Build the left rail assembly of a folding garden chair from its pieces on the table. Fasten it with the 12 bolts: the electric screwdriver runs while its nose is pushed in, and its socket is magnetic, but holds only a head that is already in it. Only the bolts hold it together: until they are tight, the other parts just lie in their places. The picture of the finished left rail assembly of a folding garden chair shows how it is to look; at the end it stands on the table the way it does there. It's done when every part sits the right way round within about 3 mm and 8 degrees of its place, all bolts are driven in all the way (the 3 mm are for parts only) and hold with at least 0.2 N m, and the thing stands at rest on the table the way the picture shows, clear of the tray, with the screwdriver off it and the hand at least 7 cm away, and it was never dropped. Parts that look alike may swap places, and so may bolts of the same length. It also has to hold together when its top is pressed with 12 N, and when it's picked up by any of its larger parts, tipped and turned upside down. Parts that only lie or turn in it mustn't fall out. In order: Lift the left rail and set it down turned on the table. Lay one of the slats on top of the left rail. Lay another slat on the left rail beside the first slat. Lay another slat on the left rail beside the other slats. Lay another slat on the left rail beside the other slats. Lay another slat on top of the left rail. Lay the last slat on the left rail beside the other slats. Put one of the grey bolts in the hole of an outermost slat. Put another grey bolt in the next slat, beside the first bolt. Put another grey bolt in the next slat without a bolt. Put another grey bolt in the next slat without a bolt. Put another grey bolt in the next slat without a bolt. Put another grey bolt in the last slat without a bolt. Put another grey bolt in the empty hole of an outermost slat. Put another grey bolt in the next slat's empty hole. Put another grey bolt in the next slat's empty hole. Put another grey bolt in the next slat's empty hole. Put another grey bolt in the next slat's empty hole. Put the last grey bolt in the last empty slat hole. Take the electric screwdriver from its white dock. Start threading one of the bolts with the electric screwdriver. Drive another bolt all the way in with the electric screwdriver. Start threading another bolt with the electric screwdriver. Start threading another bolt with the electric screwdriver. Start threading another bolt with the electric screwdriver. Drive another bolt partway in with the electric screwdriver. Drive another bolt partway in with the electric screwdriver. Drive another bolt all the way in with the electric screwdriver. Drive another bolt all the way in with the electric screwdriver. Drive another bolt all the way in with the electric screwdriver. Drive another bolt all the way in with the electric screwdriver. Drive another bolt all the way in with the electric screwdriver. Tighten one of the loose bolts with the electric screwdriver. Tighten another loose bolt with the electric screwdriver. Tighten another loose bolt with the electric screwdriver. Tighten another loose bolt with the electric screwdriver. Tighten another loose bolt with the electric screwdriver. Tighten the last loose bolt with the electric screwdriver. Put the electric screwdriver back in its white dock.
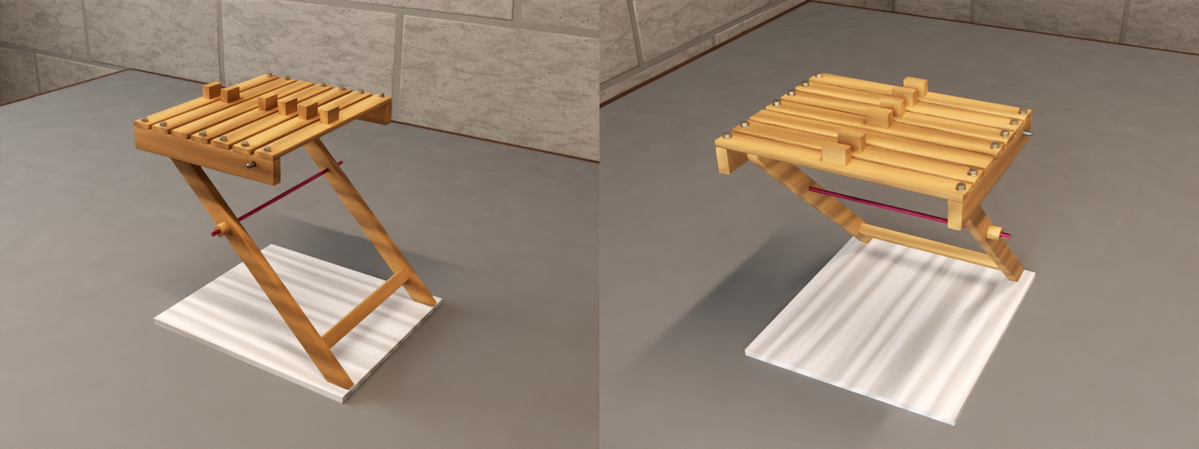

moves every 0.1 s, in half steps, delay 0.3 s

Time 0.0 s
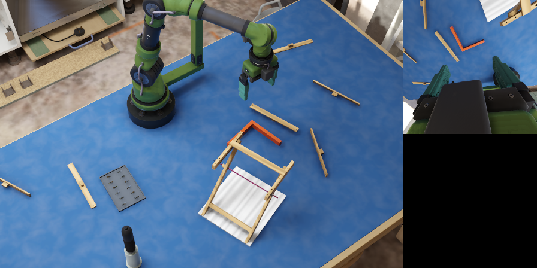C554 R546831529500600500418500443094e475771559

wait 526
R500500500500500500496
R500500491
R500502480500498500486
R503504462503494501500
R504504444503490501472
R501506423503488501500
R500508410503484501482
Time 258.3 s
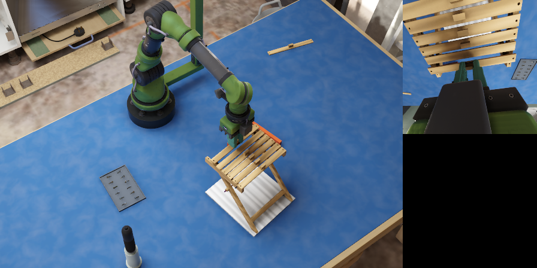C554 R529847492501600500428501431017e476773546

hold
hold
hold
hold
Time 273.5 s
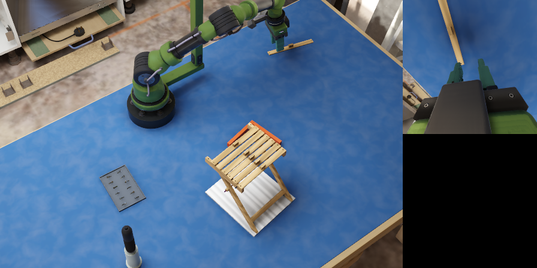C554 R576886630517598504533498406036e523801571

hold
hold
hold
R500500500
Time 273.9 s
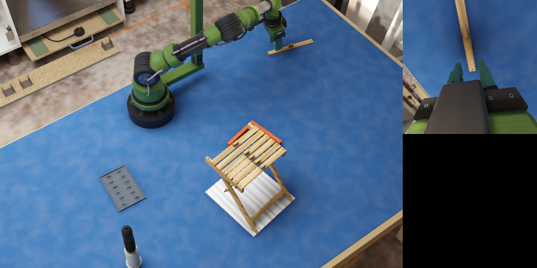C554 R576892637519598508536501407036e526806572

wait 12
R499506498
R497514497
R497520497
R499522498
R500520500
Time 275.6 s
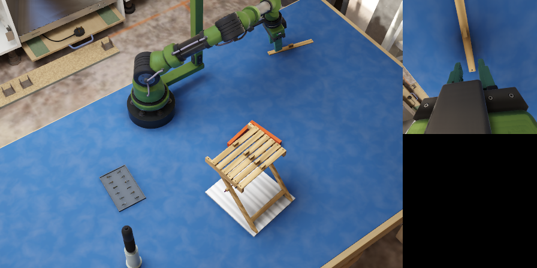C554 R576893636519598508536500407036e526806572

R500518500
R501516502
R501514502
hold
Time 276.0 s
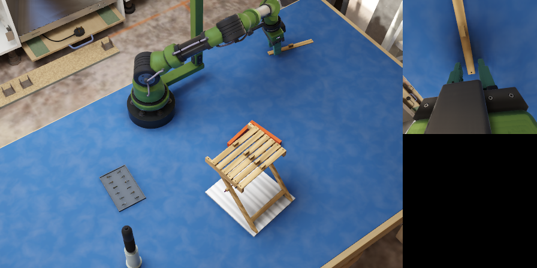C554 R575897636519598508536500407036e527808572

R500502500
R500500500500500500464
hold
hold
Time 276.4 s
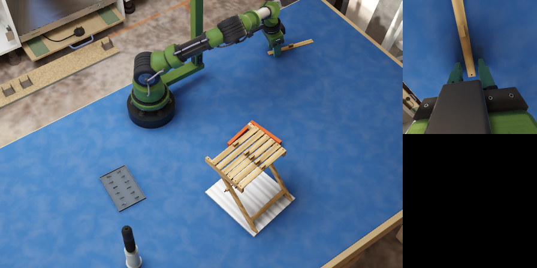C554 R576900636519598508536501407036e528809572

hold
hold
hold
hold
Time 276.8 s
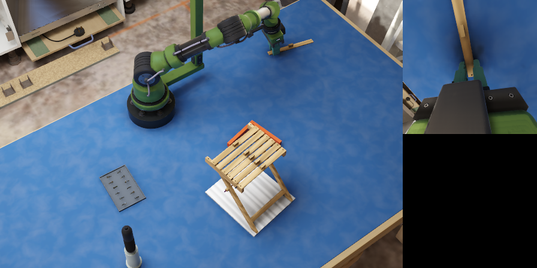C554 R576900636519598508536501407017e528809572

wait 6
R500494500
R499484498
R499474483
R497470462
R494478437
R493490418
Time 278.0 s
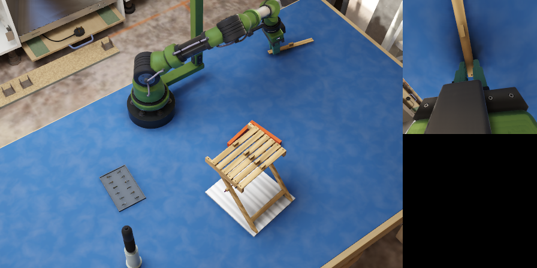C554 R575897636519598508536501407017e528809572

R492500412e482480434
R493504418
R495514443
R497526473
